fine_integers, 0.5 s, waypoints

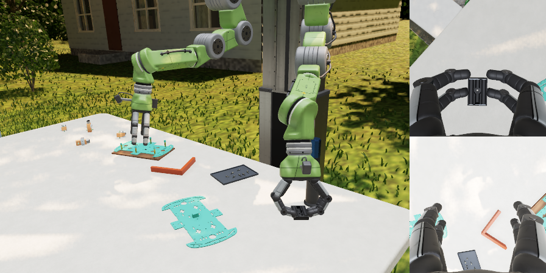R 533 -196 173, 22 -3 -98, -50 -86 -8, 126, tips 18 -74 147, 18 74 147, -18 74 147, -18 -74 147. L 491 414 88, 28 25 -93, 65 -76 0, 24, tips 18 21 129, 18 -19 128, -18 -24 129, -18 23 129. Base. Camera 1127 775 550, -64 -69 -33, -72 69 -5
53297,-19552,17251,-29834,8244,-3388,12610,1842,-7394,14663,1842,7382,14666,-1842,7381,14667,-1842,-7380,14667,49119,41368,8779,-27747,-10269,-5324,2434,1842,2106,12902,1842,-1928,12823,-1842,-2359,12893,-1842,2349,12880,0,0,0

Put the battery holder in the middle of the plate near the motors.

53294,-19563,17245,-29829,8242,-3389,12610,1842,-7381,14668,1842,7362,14674,-1842,7362,14674,-1842,-7362,14674,49117,41356,8788,-27744,-10263,-5327,2430,1842,2181,12885,1842,-2006,12805,-1842,-1969,12775,-1842,1969,12782,-107,-1166,0
